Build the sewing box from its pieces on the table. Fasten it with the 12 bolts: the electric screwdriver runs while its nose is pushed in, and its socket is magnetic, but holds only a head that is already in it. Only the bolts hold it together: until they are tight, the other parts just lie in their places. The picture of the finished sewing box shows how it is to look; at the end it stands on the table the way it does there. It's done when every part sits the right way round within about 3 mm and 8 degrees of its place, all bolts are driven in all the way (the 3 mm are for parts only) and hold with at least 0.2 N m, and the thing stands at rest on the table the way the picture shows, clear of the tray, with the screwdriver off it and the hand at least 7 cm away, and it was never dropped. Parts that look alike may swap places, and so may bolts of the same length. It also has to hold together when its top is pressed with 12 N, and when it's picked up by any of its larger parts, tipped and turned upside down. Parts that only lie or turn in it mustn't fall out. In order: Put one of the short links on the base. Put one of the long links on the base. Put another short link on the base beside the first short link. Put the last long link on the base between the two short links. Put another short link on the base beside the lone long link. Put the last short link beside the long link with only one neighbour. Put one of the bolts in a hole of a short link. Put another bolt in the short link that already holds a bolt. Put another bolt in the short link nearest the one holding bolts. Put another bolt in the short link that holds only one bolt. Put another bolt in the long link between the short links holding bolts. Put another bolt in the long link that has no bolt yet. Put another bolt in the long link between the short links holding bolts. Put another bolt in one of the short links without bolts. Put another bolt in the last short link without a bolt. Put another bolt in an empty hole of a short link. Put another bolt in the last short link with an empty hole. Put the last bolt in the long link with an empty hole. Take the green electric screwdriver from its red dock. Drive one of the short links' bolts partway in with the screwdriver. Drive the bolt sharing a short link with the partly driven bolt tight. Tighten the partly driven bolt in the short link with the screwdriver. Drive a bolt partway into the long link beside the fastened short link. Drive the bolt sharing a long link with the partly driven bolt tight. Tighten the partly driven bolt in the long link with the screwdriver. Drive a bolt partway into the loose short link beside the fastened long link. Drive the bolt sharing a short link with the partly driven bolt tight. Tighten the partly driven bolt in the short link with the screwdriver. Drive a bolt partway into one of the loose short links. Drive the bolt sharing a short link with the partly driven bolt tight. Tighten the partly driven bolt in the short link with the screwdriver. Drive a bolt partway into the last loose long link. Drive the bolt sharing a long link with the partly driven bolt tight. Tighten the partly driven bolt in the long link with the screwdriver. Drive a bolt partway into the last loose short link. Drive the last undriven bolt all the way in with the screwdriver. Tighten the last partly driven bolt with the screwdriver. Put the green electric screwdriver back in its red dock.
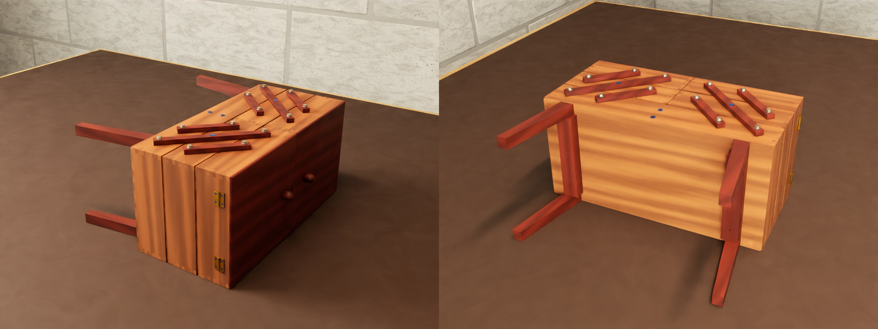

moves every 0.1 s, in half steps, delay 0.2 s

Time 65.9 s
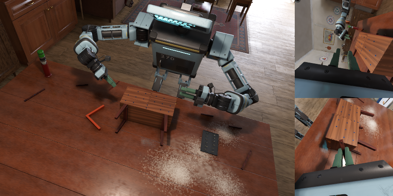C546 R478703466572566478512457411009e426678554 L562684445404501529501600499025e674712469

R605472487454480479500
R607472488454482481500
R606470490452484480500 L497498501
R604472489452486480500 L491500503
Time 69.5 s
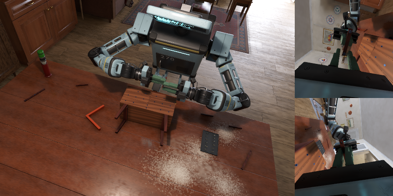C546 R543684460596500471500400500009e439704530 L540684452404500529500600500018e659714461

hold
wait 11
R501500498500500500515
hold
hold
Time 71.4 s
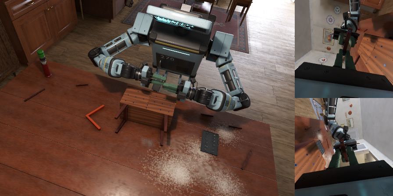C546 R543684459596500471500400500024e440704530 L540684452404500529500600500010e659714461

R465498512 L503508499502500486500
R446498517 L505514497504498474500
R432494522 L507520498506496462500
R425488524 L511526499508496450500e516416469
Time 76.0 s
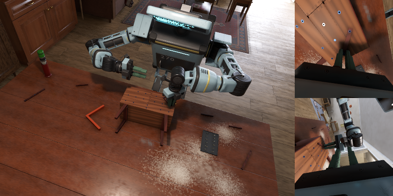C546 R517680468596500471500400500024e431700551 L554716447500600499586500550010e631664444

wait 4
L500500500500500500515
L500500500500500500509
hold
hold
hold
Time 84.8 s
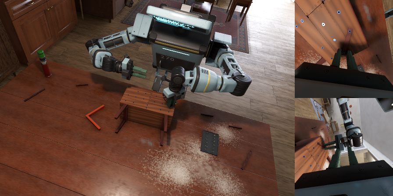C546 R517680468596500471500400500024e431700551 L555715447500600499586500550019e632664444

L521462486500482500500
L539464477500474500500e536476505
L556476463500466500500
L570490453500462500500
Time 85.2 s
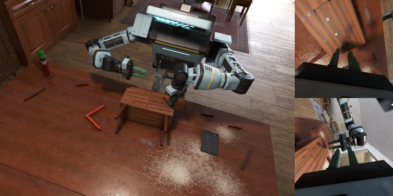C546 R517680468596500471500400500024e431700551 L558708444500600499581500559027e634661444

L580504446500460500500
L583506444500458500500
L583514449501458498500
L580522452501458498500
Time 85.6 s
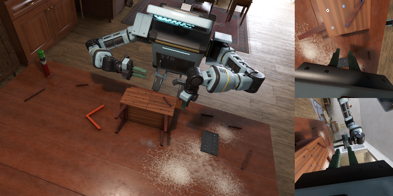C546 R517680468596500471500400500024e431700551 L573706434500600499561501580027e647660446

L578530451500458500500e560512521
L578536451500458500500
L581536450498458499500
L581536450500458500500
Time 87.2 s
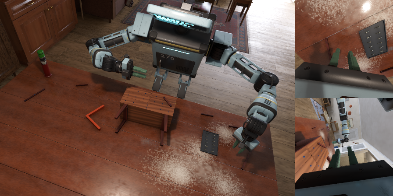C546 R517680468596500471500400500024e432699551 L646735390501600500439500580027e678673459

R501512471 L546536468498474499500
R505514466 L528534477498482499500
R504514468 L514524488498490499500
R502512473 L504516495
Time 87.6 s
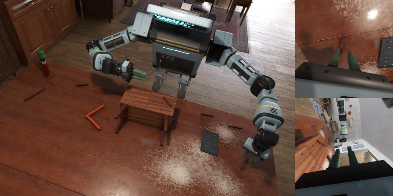C546 R517682463596500471500400500024e433701548 L658743383500600501423500563027e674677457

R502506486 L499508497
R501502496
hold
hold
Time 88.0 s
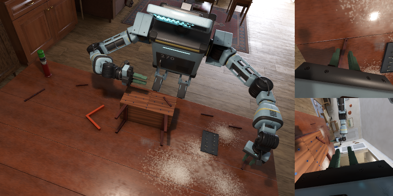C546 R518684458596500471500400500024e435703543 L659746381501600500421501561027e673679456

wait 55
L500502500
L500508500
L499518497
L497526497
L496530499
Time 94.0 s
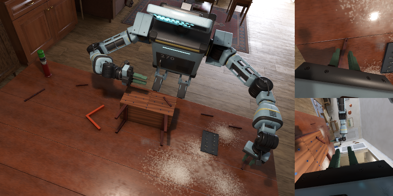C546 R518684459596500471500400500024e435703543 L659747381501600500421501561027e672679456

L498524499
L500514500
hold
L500502500
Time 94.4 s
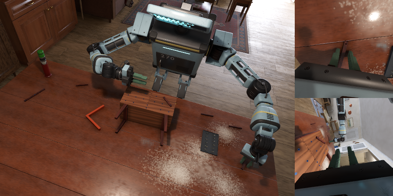C546 R518684459596500471500400500024e435703543 L659753381501600500421501561027e671682455

L500500500500500500474
L500500500
hold
hold
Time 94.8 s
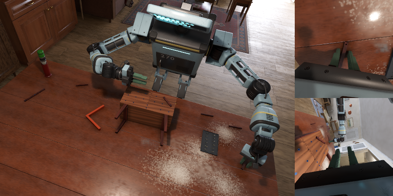C546 R518684459596500471500400500024e435703543 L659754381501600500421501561017e670682455

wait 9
L500496500
L500490500
L492478504501504503500
L484468510503510505500
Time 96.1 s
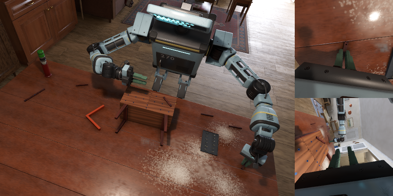C546 R518684459596500471500400500024e435703543 L659753381501600500421501561009e670682455

L468462521503522511500
L454456534503532518500
L437454545502542526500
L424458555500550532500
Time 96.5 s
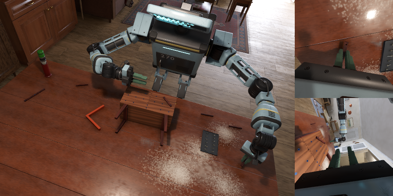C546 R518684458596500471500400500024e435703543 L655747383496600501427496568009e673679457

L416460559500556534500
L417460557497556535500
L415460557492554537500
L413458556490554539500e519498514
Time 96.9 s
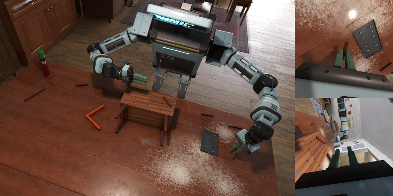C546 R518684459596500471500400500024e435703543 L639738394477597506458484589009e681678462

L413458556488552538500
L412456558485550539500
L415456557480548542500
L416456553478546543500
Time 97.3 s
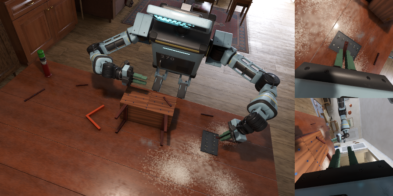C546 R518684459596500471500400500024e435704543 L621729407455589513501486599009e685678465

L416454553476544543500
L415454555474542542500
L417454557470540543500e501508504
L419454558467538544500
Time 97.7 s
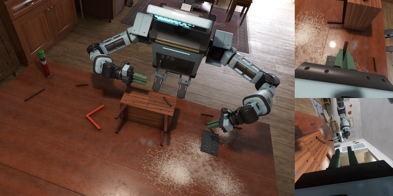C546 R518684459596500471500400500024e435704543 L602719419436574519536508593009e687680467

L419452558467534546500
L415454555467530546500
L416452553463528545500
L417452556460524546500e482526490
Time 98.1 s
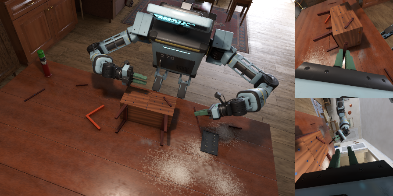C546 R518684459596500471500400500024e435703543 L584709431421556524553543573009e687683468

R505500497 L421452559460522546500
R509500497 L422452559458518546500
R519500493 L423452557458514547500
R530500491 L424452554458512547500
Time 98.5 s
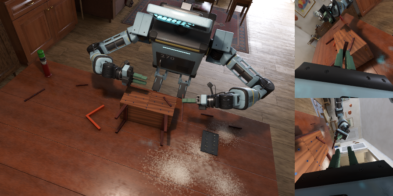C546 R518684458596500471500400500024e435703543 L566698443410534527543578545009e682689465

R542500486 L430458547461508544500e452548485
R551500485 L439464541465506537500
R549500486 L454474532474504528500
R540500487 L471482520484502518500
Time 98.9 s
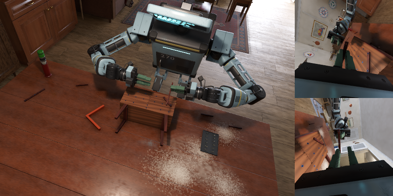C546 R525684456596500471500400500024e437705538 L549688455405511529515598514009e673700462

R530500491 L486492510493500510500
R519500493
R509500497 L499500502
hold
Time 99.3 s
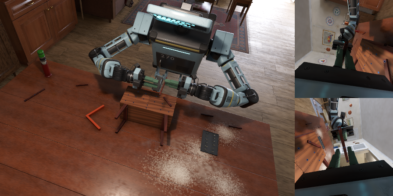C546 R534684454596500471500400500024e440705532 L542684460405500530500600500009e667705461

R500500500 L500500500
hold
hold
hold
hold
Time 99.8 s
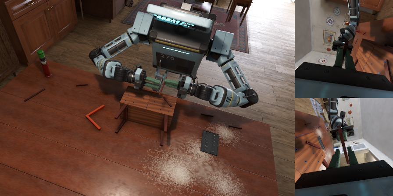C546 R535684453596500471500400500024e441705531 L542684460405500530500600500009e667705461

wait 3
L500500500498500499500
R504500499
R509500497
R518498495
R523498493
R523500493502500501500
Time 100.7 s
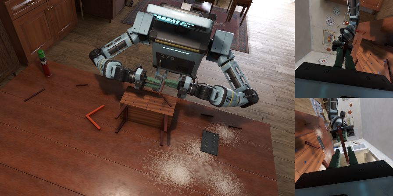C546 R536684453596500471500400500024e441706530 L542684460405501530501600499009e667705461

R514500494
hold
R502500501
R502500501500500500476
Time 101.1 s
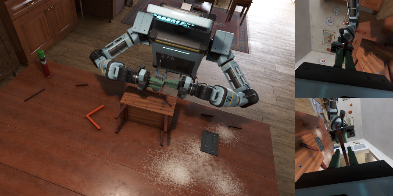C546 R540684451596501471500400499024e443705527 L542684460405501530500600499009e667705461

R500500500
Re497494501
hold
hold
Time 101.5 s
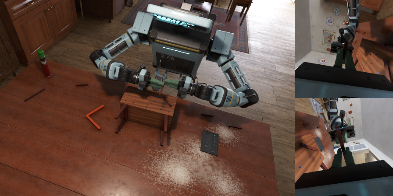C546 R541684451596501471501400499010e443705526 L542684460405501530500600499009e667705461

hold
hold
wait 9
L500500500500500500515
hold
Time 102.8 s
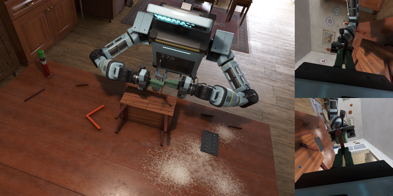C546 R540684451596501471501400499009e442704527 L542684460405501530500600499009e667705461

hold
hold
L504500499
L512502495
R497504501503500503500 L526502491
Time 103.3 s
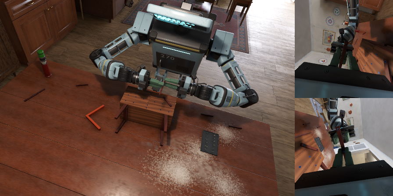C546 R540684451596501471500400499009e442704527 L542684460405501530500600499024e667705461

R493510502509500511500 L542502486
R486516504519502521500 L558498483
R477524505528502530500 L572492479
R468528509534504538500 L574488477e555484532
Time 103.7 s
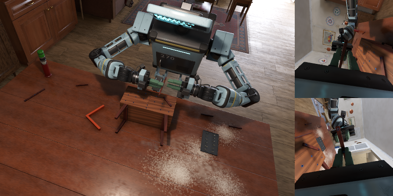C546 R540685452596505471504400496009e441702527 L548684459405501530501600500024e671706464

R462532509538508546500 L570486478
R455534511541512549500 L554486482
R453532510541514551500e495416490 L536488486
R451532510541516551500 L519492493
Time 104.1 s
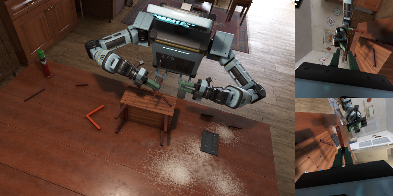C546 R533691453589537473530409472009e436686527 L563682454405501530501600500024e682703471

R452532512538518552500
R452532512536522551500
R450528511534524553500 L500500500
R448526511531524554500e527444469
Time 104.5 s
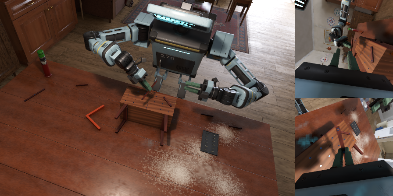C546 R522698456564574480554438443009e436670524 L568680452405501530501600500024e685701473

R452526512527524553500 Le500500500
R457530509522524549500e532458464
R465540510520522544500 Le501508496
R478530503512516533500e528476471
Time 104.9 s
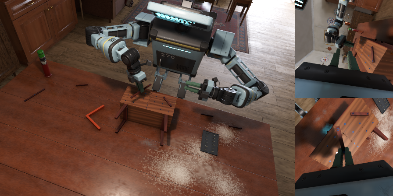C546 R511703458527596491558476422009e441659517 L568680452405501530500600499024e685700473

R486540506510510522500
R494522500503504511500
R497524503
R500514500500500500500
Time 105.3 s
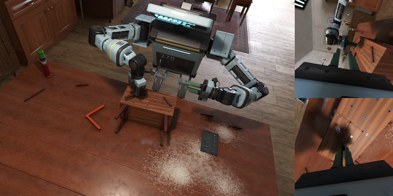C546 R505711459501600499551499414009e447654511 L568680452405501530500600499024e685701473

hold
hold
hold
hold
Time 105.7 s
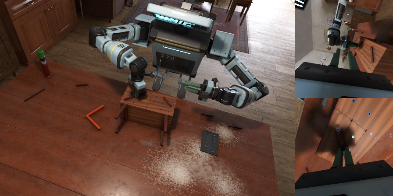C546 R505715459499600500550501414009e447656510 L568680452405501530501600500024e685701473

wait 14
R502502501
R503504499
R503508499
R502508501
R502506501
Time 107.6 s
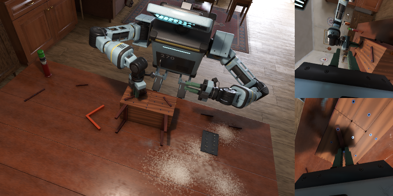C546 R505715459500600500550500414009e447656510 L568680452405501530501600500024e685701473

R500504500
R500504500
hold
hold
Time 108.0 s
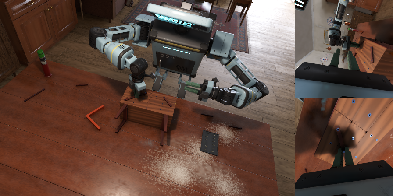C546 R506716459500600500550500414009e447657510 L568680452405501530501600500024e685701473

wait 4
R500502500499500502515
R500500500499500502509
hold
R500500500500500500500
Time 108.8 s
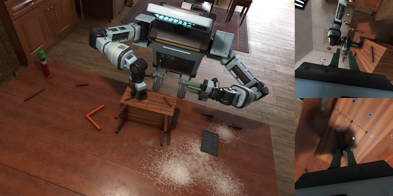C546 R506717459499600500550501414024e447657510 L568680452405501530501600500024e685701473

R500500500
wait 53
R500496500
R501488498
R501470498
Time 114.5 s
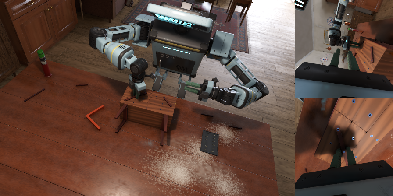C546 R506716459499600500550501414018e447657509 L568680452405501530501600500024e685701473

R501454498
R501442498
R501438498
R500446500
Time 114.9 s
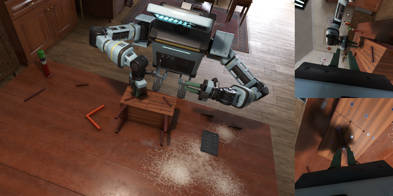C546 R506710459499600500550501414018e448654510 L568680452405501530501600500024e685701473

R502460501e505476504
R500478500
hold
R500500500
